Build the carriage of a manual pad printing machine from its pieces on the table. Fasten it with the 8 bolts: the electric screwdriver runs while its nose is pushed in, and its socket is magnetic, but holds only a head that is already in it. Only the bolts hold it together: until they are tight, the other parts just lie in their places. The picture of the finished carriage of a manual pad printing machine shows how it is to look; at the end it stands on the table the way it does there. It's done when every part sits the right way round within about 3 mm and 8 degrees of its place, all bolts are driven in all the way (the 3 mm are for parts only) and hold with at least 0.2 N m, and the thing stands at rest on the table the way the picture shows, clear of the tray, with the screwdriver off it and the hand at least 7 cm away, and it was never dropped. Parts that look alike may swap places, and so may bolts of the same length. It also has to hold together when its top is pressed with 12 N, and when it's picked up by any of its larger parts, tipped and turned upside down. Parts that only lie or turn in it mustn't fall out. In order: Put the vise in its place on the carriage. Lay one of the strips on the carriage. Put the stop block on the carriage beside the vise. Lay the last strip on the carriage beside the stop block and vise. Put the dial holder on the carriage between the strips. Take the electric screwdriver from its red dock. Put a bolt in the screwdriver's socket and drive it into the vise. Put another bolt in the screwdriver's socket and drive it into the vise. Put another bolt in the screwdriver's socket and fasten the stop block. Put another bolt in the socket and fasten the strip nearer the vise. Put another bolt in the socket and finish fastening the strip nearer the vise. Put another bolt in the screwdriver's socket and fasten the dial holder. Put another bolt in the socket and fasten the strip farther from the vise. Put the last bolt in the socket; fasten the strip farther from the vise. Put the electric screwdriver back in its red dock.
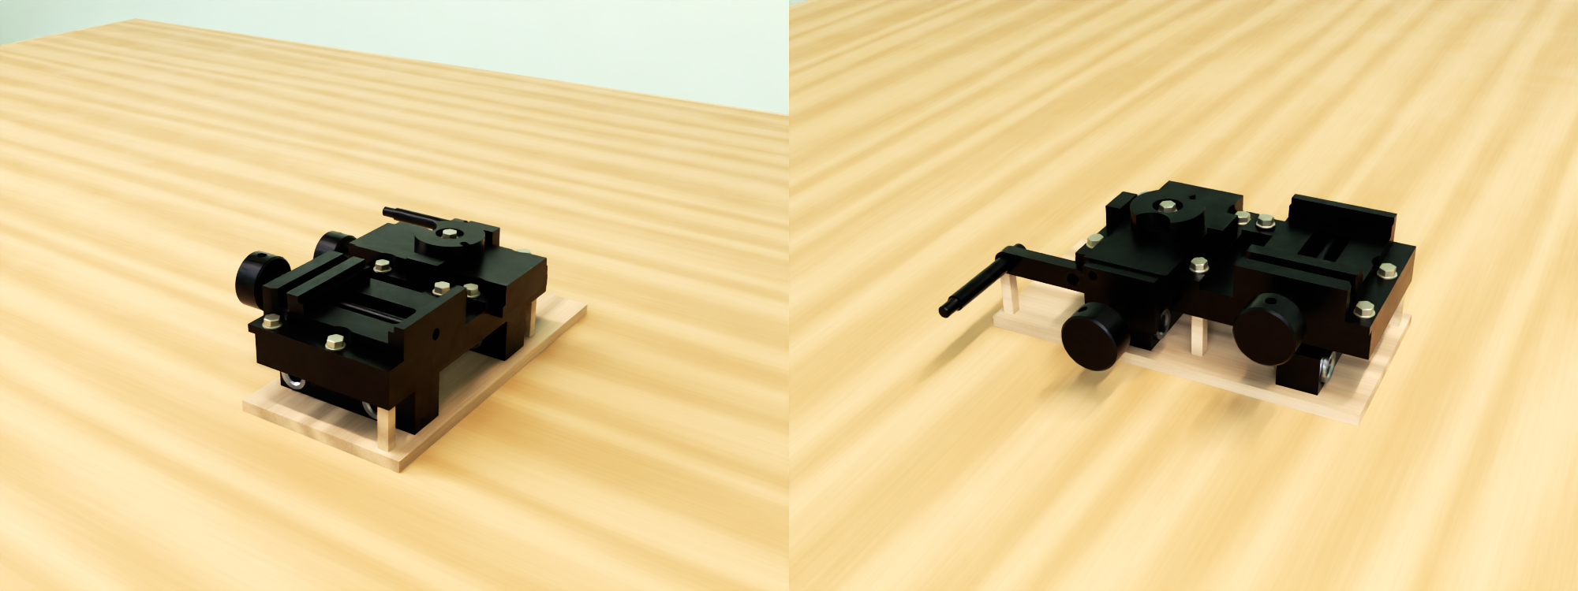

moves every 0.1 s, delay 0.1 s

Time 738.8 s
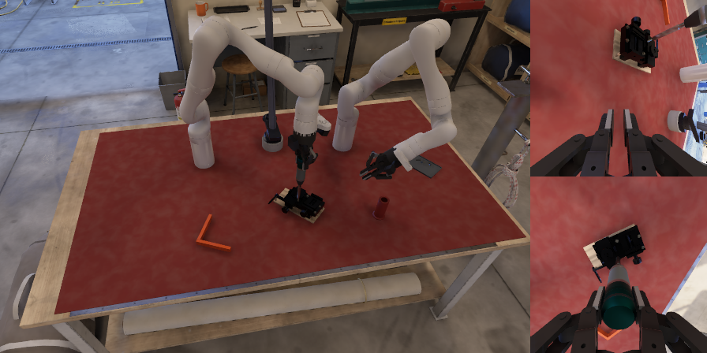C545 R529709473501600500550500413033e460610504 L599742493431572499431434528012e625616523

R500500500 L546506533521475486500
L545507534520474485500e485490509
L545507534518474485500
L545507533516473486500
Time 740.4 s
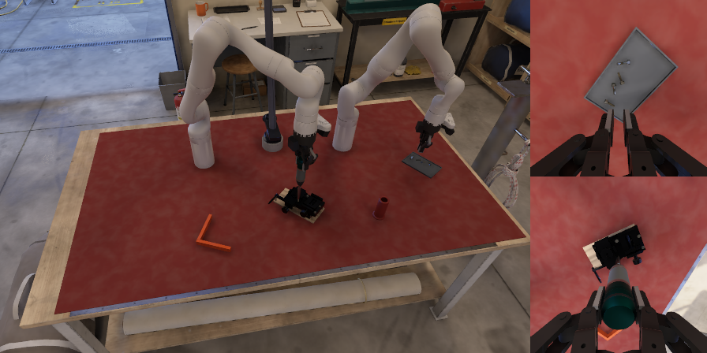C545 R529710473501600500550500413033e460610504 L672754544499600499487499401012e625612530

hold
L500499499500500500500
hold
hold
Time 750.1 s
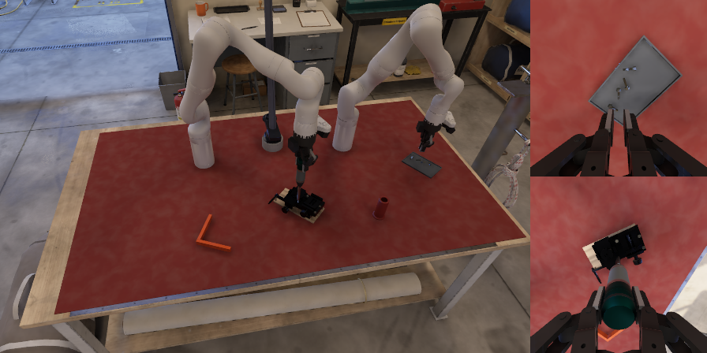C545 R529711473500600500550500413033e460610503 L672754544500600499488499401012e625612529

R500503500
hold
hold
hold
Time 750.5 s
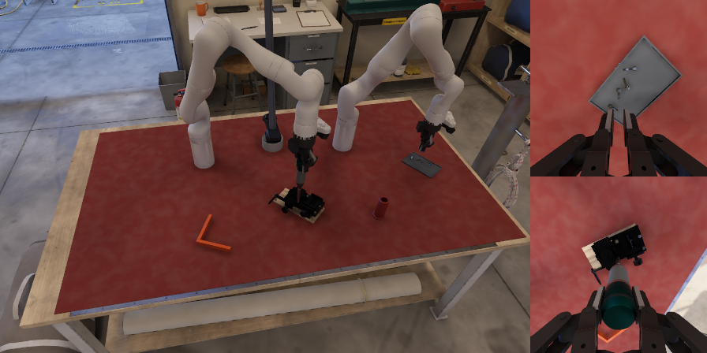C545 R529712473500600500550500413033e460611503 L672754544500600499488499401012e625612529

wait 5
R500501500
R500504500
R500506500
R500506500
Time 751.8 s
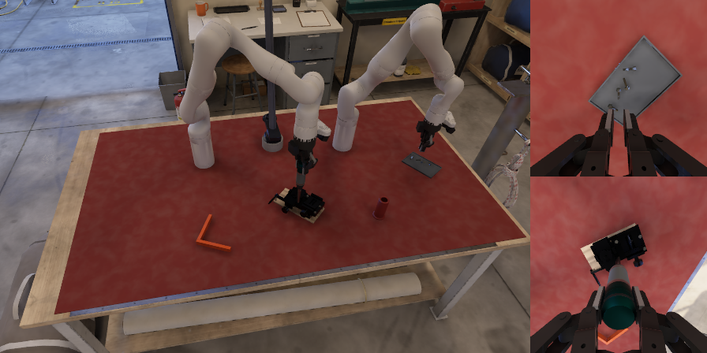C545 R530715473500600500550500413033e461611502 L672754544500600499488499401012e625612529

R500507500
hold
R500507500
R499508500
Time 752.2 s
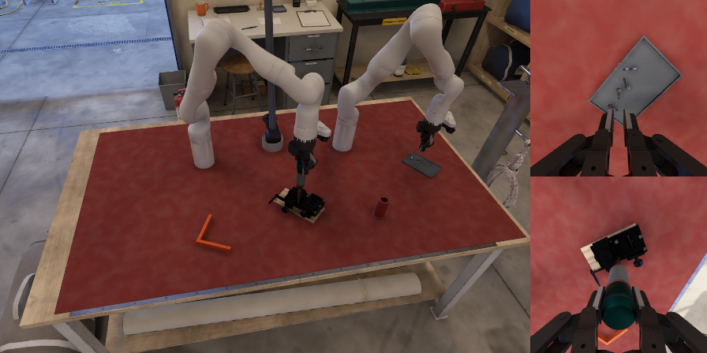C545 R530715473500600500550500413033e461611502 L672754544500600499488499401012e625612529

hold
hold
hold
R500508500
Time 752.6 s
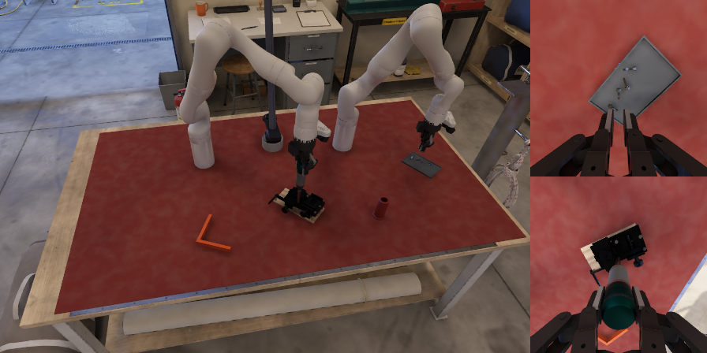C545 R530715473500600500550500413033e461611502 L672754544500600499488499401012e625612529

hold
hold
R499508501
hold
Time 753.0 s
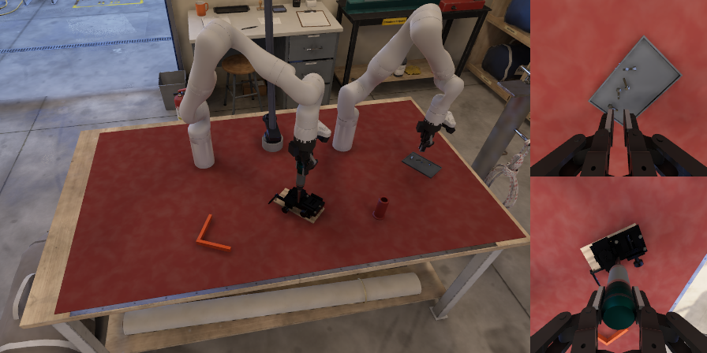C545 R530716473500600500550500413033e461611502 L672754544500600499488499401012e625612529

hold
R500508500
hold
hold
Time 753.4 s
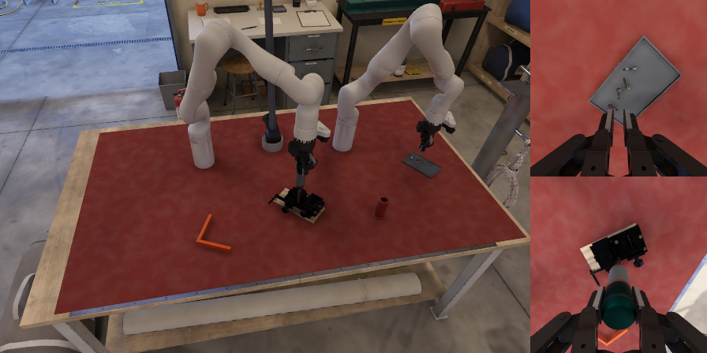C545 R530716473500600500550500413033e461612502 L672754544500600499488499401012e625612529

R499508500
hold
hold
hold
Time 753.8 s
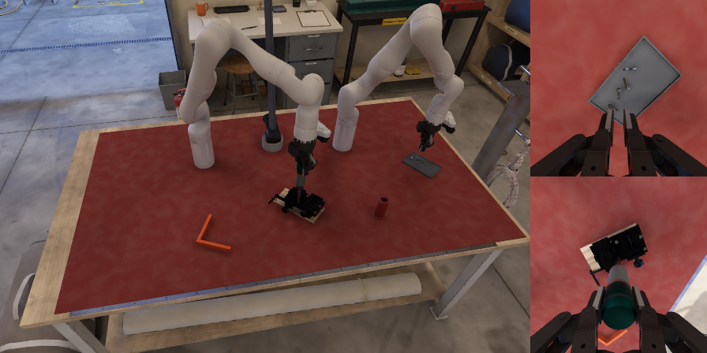C545 R530716473500600500550500413033e461611502 L672754544500600499488499401012e625612529

R500508500
hold
hold
R499508500
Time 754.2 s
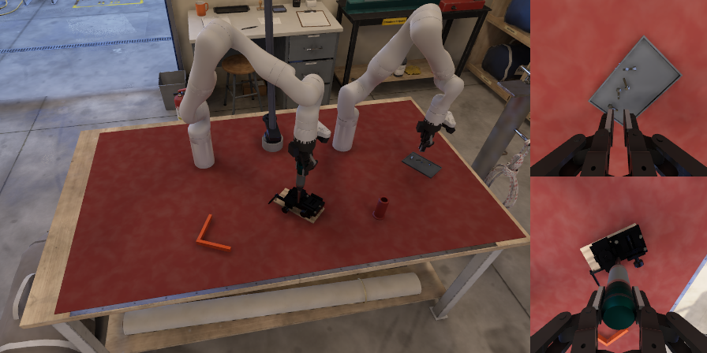C545 R530716473500600500550500413033e461612502 L672754544500600499488499401012e625612529

hold
R499508500
hold
hold
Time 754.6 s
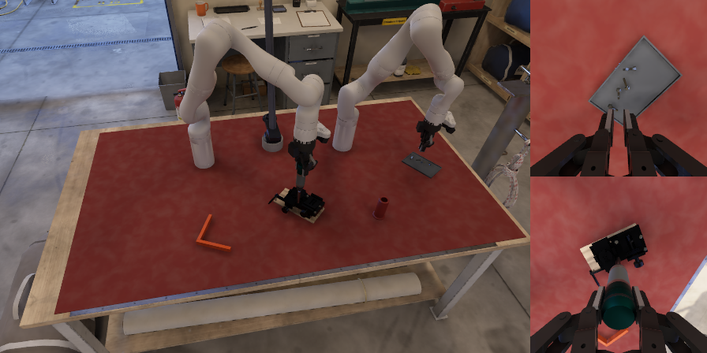C545 R530717473500600500550500413033e461612502 L672754544500600499488499401012e625612529

hold
R500508500
hold
hold
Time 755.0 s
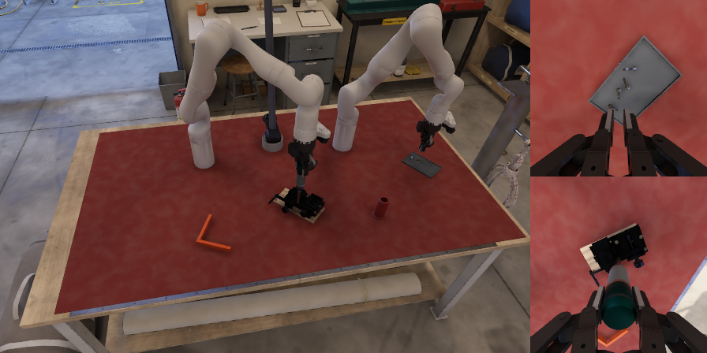C545 R530717473500600500551500414033e461612502 L672754544500600499488499401012e625612529

hold
hold
hold
Re498502494
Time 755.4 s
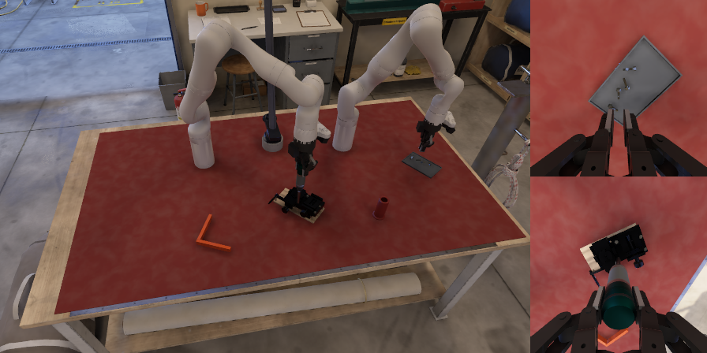C545 R530717473500600500550500413033e461612502 L672754544500600499488499401012e625612529

hold
hold
hold
hold
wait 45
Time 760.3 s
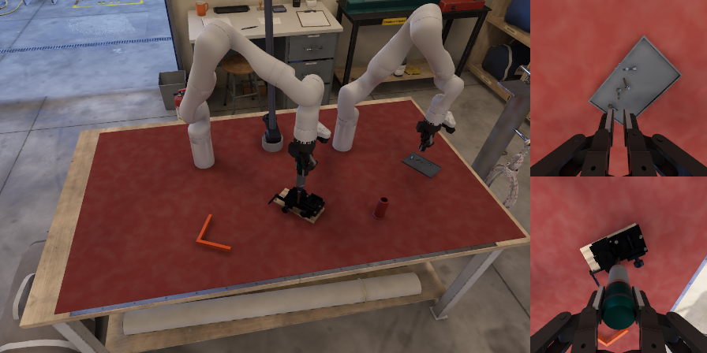C545 R530717473500600500550500413033e461612501 L672754544500600499488499401012e625612529

hold
hold
hold
hold
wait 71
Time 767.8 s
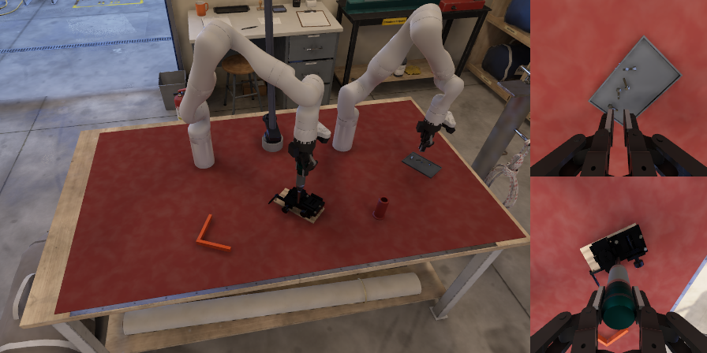C545 R530717473500600500550500413033e461612501 L672754544500600499488499401012e625612529

hold
hold
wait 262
R499506500 L499505500500500500503
R499504500 L499516500
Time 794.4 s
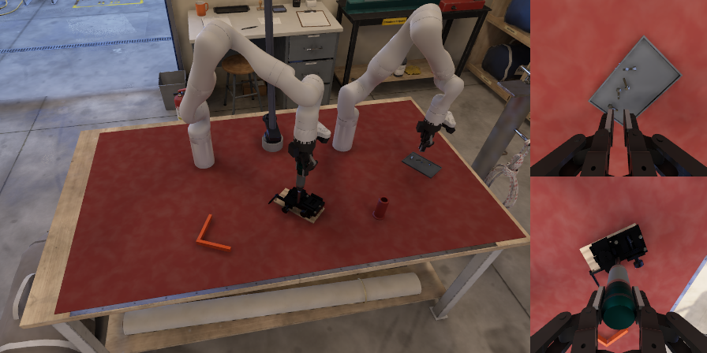C545 R530717473500600500550500413033e461612501 L672754544500600499488499401012e625612529

R499500500 L499526501500500500497e520513491
R500495500 L499531501
R500489500 L499528501
R500479499 L500519501
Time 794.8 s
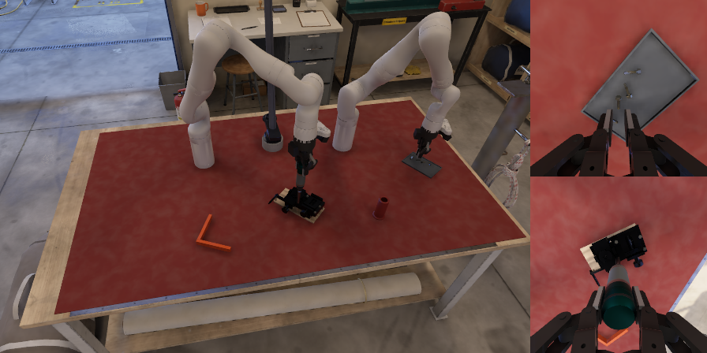C545 R530715473501600500550499413033e460611501 L672766545499600500488500401008e635619526

R500471499 L501510500
R500476500 L501506499
R500485501 L500504500
R500492501
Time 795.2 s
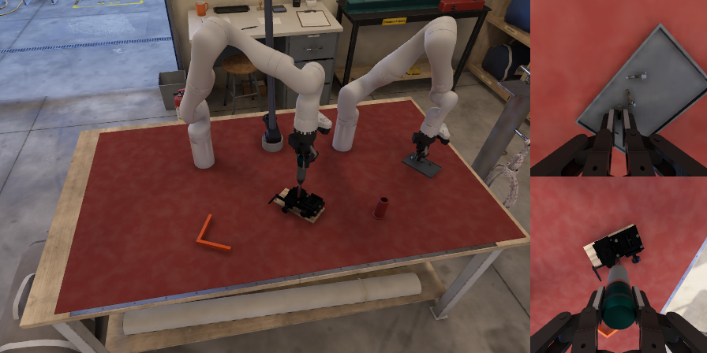C545 R529706473500600500550500413033e459610503 L672770545500600499488499401008e638620526

L500501500
hold
L500501500500500500495
hold
hold
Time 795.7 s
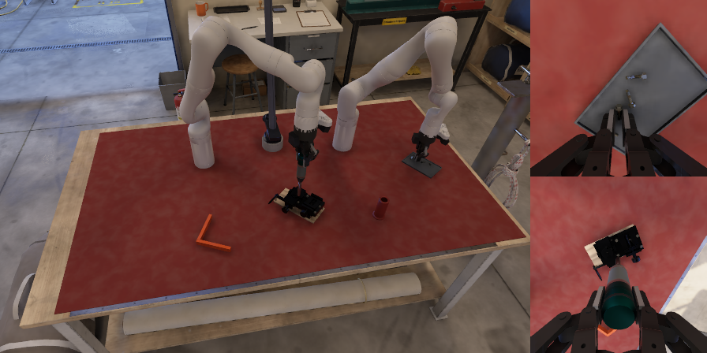C545 R529705473501600500550500413033e459610503 L672770545500600499488499401005e638620526

L500501500500500500494
L500500500
L500493499
L499485499
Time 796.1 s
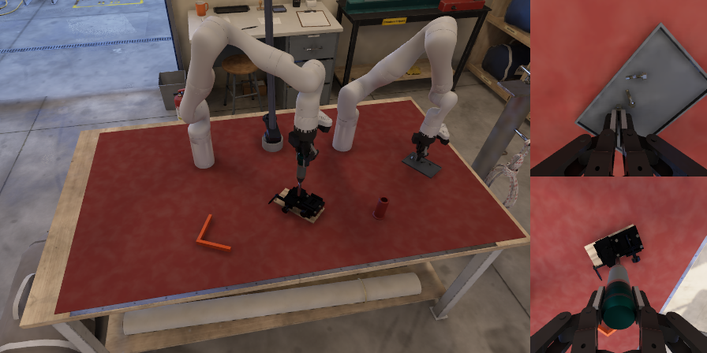C545 R529705473500600500550500413033e459610503 L672769545500600499488499401003e637620526

L500479499
L500480501
L500487500
hold
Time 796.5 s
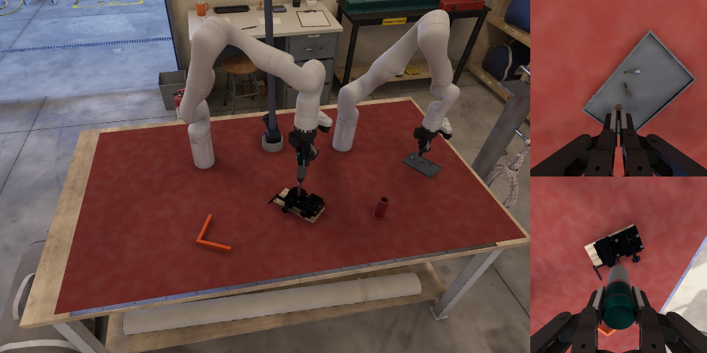C545 R529705473500600500550500413033e459610503 L672761545500600499488499401003e631616528

L500500500
hold
hold
hold
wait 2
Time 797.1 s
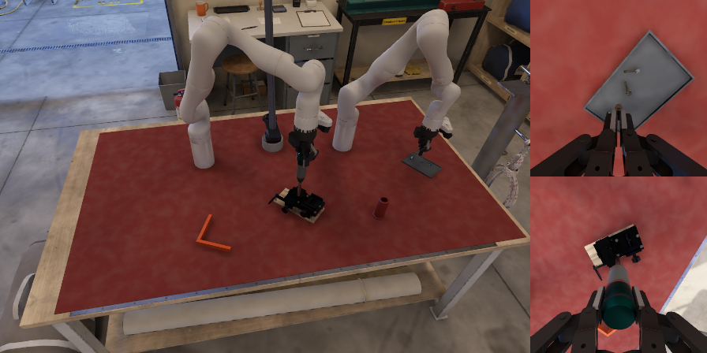C545 R529705473500600500550500413033e459610503 L672761545500600499488499401003e630616527

hold
hold
hold
hold
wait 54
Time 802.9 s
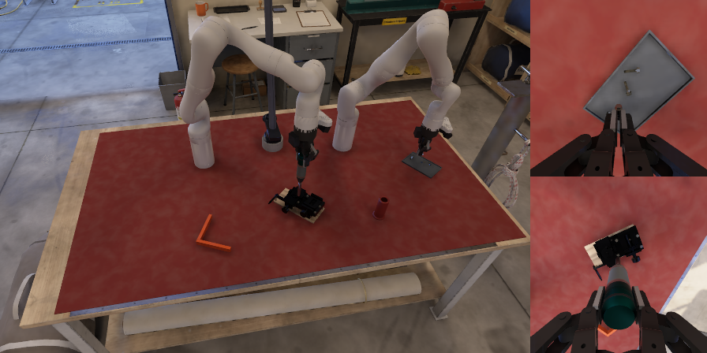C545 R529705473500600500550500413033e459610503 L672761545500600499488499401003e630616527

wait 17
R505494504 L495495497501503501500
R511486511 L489489494502508503500
R519477519 L480487489503518506500
R524471524 L471490484504527511500
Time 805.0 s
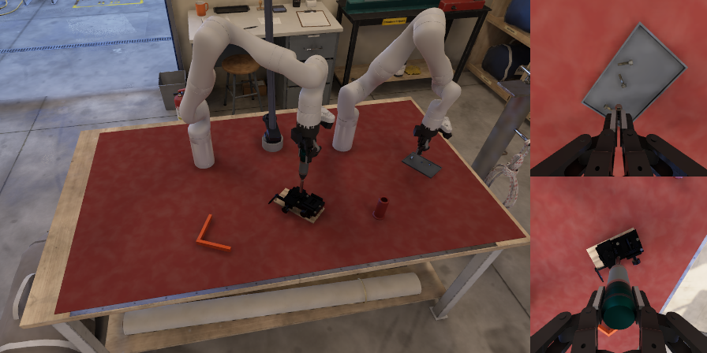C545 R534700477501600500550500413033e461610505 L667758542496600502475501403003e625614527

R527467526 L465493480504532514500
R527467527 L462494480503533515500
R520476520 L461495480501533516500
R511489511 L461494478500532516500e494504490
